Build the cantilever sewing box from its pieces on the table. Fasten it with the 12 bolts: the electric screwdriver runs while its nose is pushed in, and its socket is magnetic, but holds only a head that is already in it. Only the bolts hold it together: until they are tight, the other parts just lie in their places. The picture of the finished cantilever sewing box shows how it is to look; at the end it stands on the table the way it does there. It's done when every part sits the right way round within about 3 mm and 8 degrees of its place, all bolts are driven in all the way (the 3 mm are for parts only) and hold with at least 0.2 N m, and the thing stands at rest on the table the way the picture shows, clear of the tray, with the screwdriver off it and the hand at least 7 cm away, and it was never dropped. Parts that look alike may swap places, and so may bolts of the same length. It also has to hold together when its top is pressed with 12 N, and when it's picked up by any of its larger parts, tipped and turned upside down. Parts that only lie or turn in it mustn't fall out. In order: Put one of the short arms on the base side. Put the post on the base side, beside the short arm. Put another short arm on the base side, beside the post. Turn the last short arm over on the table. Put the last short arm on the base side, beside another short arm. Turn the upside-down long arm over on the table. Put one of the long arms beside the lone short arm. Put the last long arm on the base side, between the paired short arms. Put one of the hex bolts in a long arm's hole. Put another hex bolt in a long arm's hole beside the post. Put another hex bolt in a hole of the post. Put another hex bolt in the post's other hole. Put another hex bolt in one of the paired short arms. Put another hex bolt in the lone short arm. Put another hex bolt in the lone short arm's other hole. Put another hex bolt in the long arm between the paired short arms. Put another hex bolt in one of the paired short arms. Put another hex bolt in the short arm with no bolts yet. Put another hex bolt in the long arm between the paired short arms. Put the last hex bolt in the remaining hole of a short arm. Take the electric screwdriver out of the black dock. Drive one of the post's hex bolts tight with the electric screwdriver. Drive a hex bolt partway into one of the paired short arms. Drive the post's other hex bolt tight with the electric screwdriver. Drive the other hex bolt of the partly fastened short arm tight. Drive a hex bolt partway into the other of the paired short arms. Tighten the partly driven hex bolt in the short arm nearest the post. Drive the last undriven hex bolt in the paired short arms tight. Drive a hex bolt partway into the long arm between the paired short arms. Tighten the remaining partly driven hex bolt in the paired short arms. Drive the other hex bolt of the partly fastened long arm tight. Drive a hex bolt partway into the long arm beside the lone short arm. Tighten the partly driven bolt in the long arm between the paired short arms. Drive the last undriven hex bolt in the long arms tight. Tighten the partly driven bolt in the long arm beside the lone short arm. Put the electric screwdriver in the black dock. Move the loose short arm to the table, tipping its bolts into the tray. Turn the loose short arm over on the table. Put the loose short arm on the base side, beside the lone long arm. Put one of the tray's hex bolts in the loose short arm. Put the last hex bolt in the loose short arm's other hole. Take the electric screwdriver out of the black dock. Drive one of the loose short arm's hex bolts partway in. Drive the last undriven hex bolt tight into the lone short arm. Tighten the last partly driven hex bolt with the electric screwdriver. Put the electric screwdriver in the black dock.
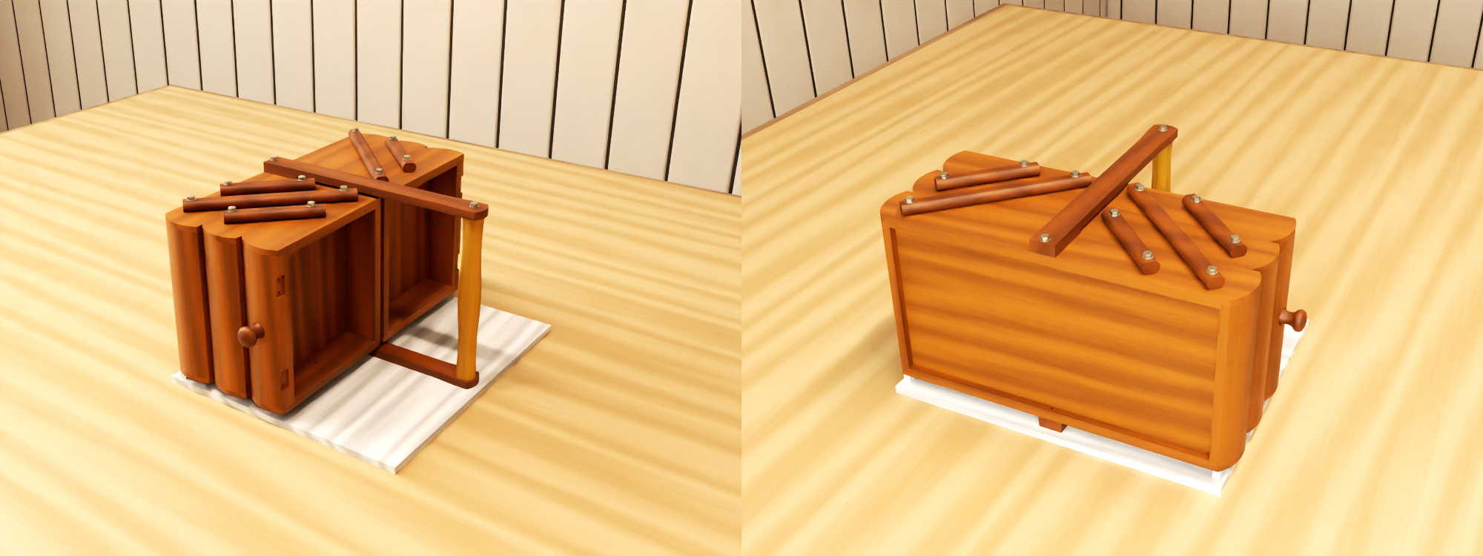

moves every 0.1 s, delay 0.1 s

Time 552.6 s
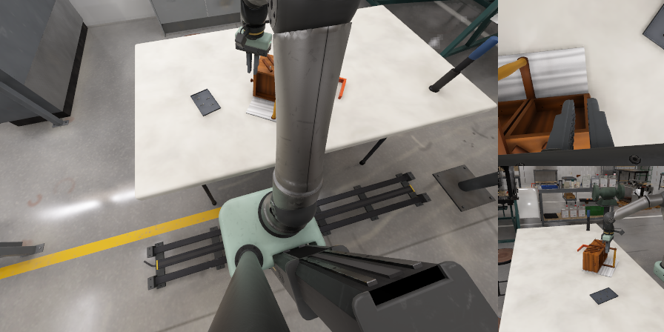C566 R499609400501600505402500520013e517522313

R476508504509471500500
R475508503509471501500
R475508504509471501500
R475509504509471502500
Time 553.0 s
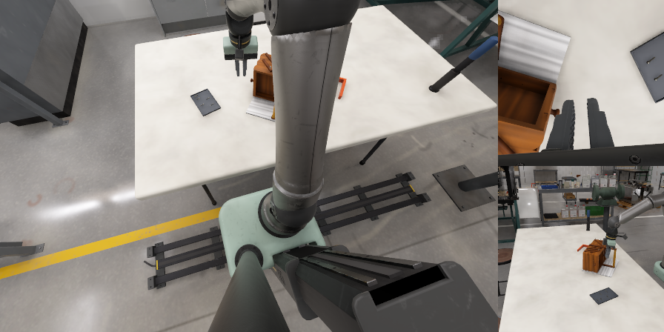C566 R490613401496599516402499481013e517521312

R475510503508471503500
R475509503508471505500
R474510503508471506500
R474511502507471506500
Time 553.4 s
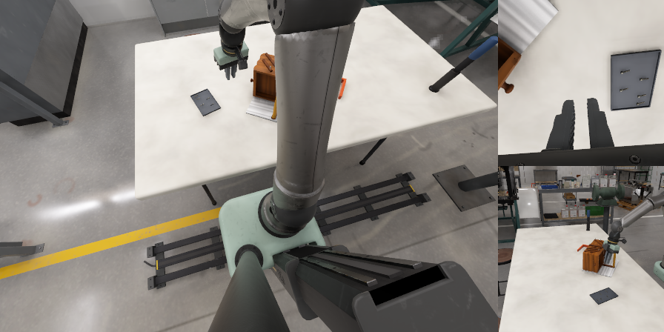C566 R477617403479595524423499436013e519522314

R473511501506471506500
R473512500505471507500
R474512500505471508500
R474514500504470509500
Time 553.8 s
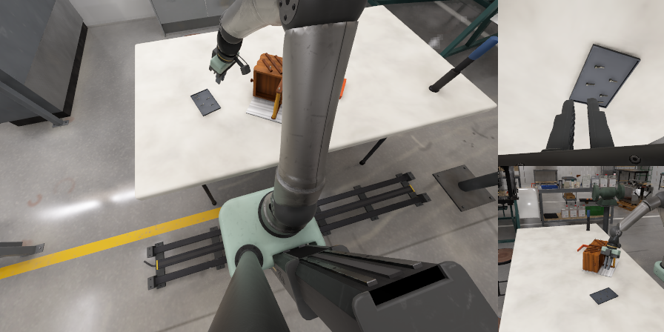C566 R467622403462591519453499412013e525526322

R474514500503470509500
R474516499501471510500
R475517498501471510500
R476518498500472509500
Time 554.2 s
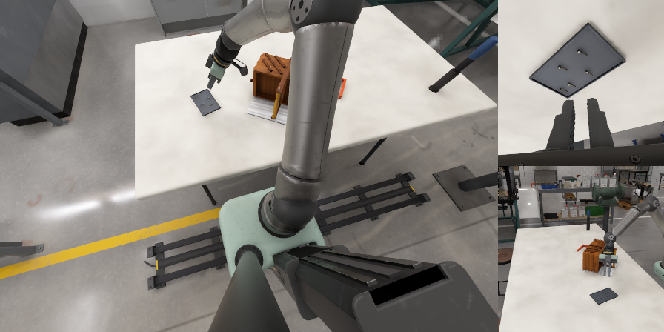C566 R455629403445584501497499400013e531538338

R477519497499474508500
R480522497498477507500
R484524497498481506500
R489524498499486504500
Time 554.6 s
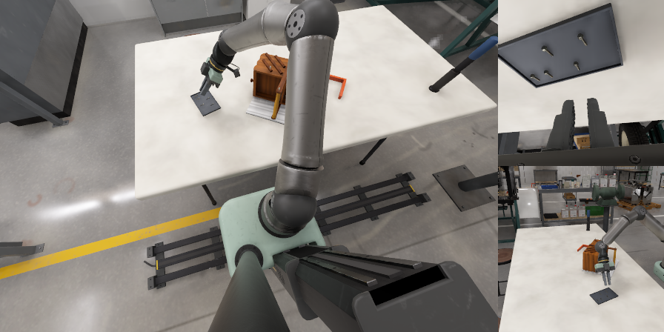C566 R445639401440576475537499407013e531554353

R494522499499492502500
R497517499499496501500
R499512500
R500507501
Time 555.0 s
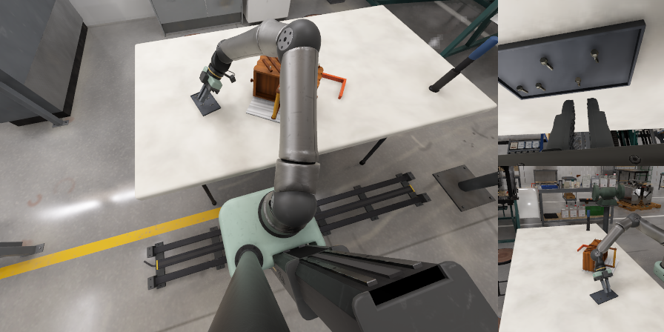C566 R443647401441574469545499411013e529562357

hold
hold
hold
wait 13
R500502499
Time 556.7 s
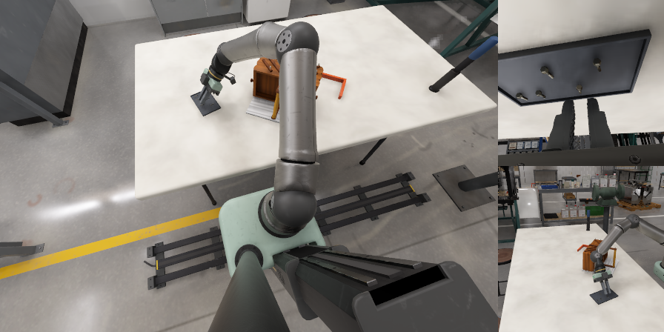C566 R443647401441574469545499411013e529562357

R499503499
R500504500
R500504500
R500504500501501501500
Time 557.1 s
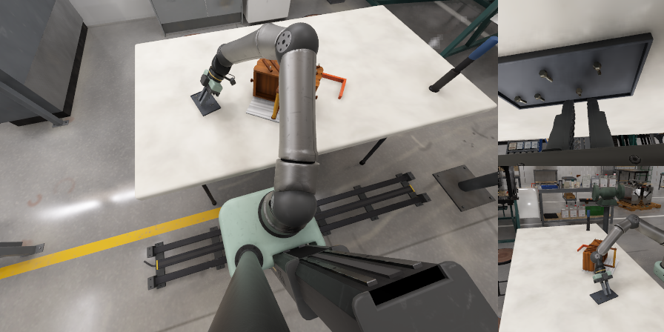C566 R443649401441574470545499411013e529563358

R500504500
R501503501500500500500
R500503501
R500503500
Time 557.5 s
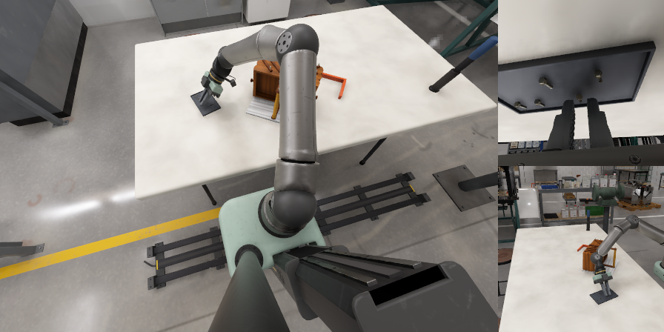C566 R443651401440574470544500410013e529563358

R500503500
hold
R500501500
R500501500
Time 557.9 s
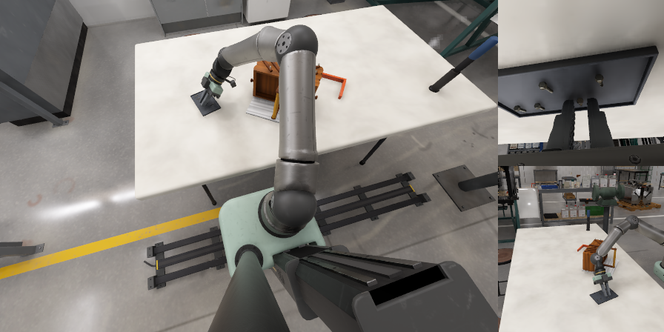C566 R443651401440574470544500410013e529564359

hold
hold
R500501500
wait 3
R500502500
hold
R500500500
hold
hold
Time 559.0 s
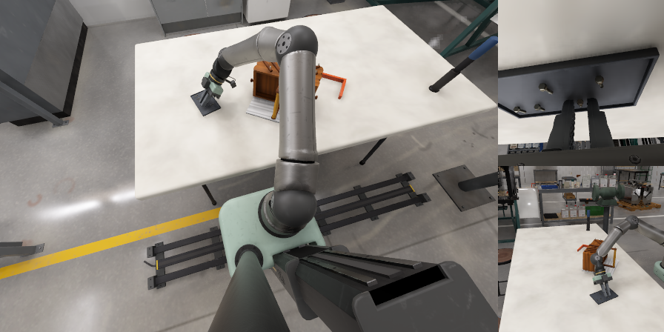C566 R443652401440574470544500410013e529564359

hold
hold
hold
hold
hold
hold
hold
hold
hold
hold
hold
hold
hold
hold
hold
hold
R500500500500500500487
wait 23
R500494501
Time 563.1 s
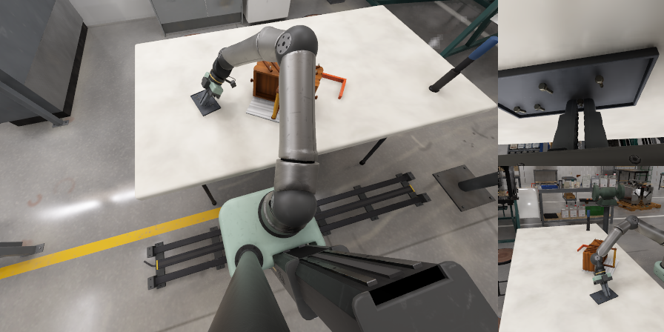C566 R443652401440574470544500410006e529564359

R500486501
R502479502501500499500
R505475503501500497500
R512471506503500494500
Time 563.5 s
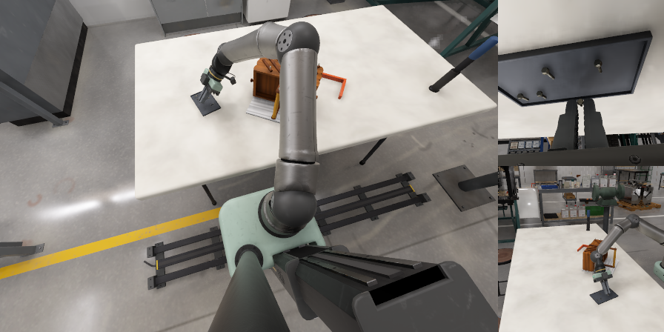C566 R444645402441575471544500410006e529559356

R520468509505500490500
R527468512507500486500
R532471514508500483500
R536473516509501480500
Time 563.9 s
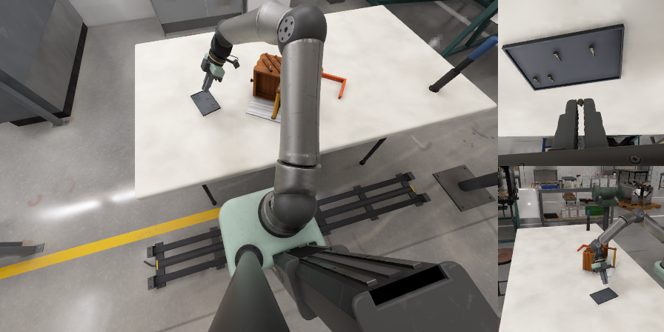C566 R454631406455586478544500410006e526548348

R538474518509501479500
R540475519510500479500
R543478519510500478500
R544479519511500477500
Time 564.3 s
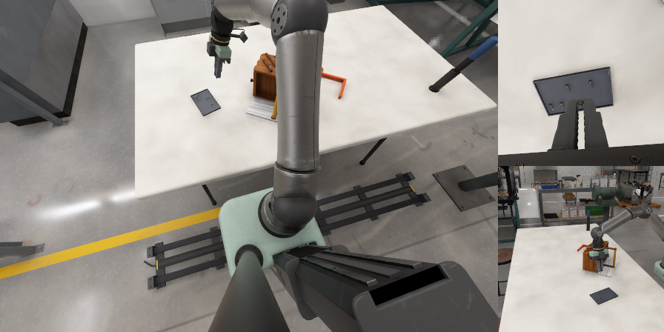C566 R471620414483598492543500410006e521540341

R545480520511500476500
R545480520511501476500
R544481520511501476500
R542484520511500477500
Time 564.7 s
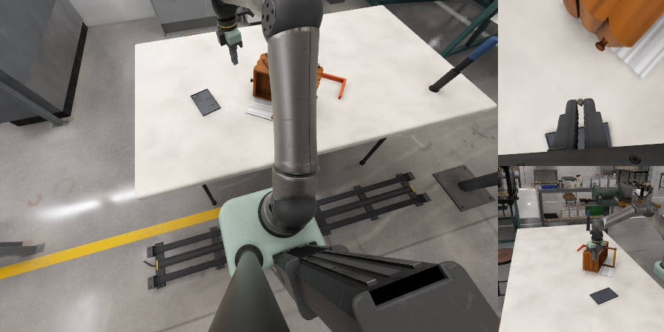C566 R490611423518598508542500409006e516537337

R540487519510500478500
R537490517509500480500
R533492515508500482500
R527497512507500485500
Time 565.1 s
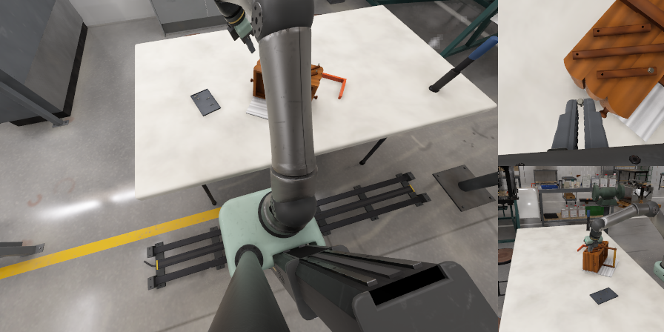C566 R507605431546586522542500409006e513537336

R521502510505500488500
R513507506503500492500
R506510503
R502506501501500499500
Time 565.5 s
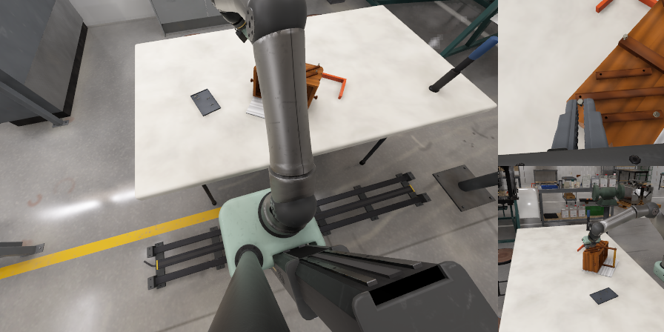C566 R515606434559576527542500409006e511539337

hold
hold
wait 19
R501501501
R503502503
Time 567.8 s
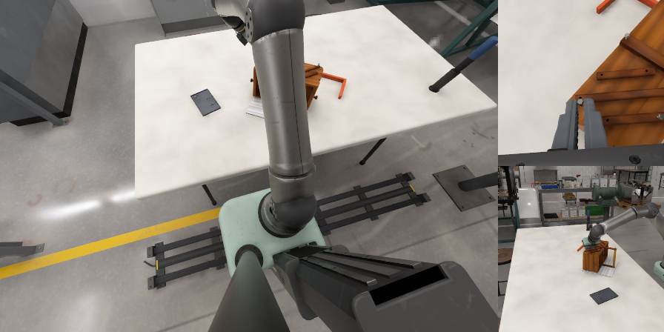C566 R515607434559576527542500409006e511539337

R505503503
R505503502
R504503502
R503503502
